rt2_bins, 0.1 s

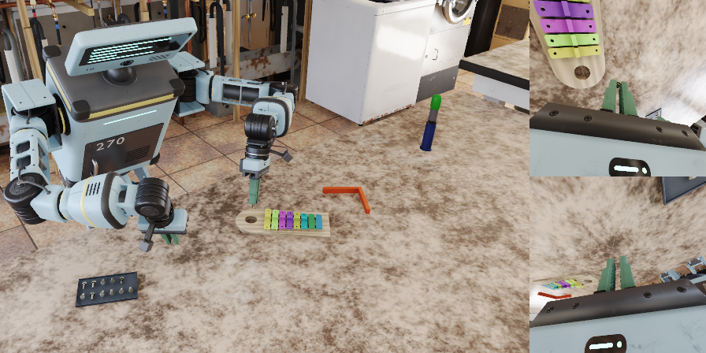R 564 -88 102, -27 33 -90, -67 -74 -6, 10. L 568 173 125, 22 -26 -94, 53 -78 34, 7. Base. Camera 1482 -535 915, -66 54 -53, 62 78 3

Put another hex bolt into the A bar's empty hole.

0 126 116 124 122 121 132 232 132 143 124 133 135 133 255 128 128 128
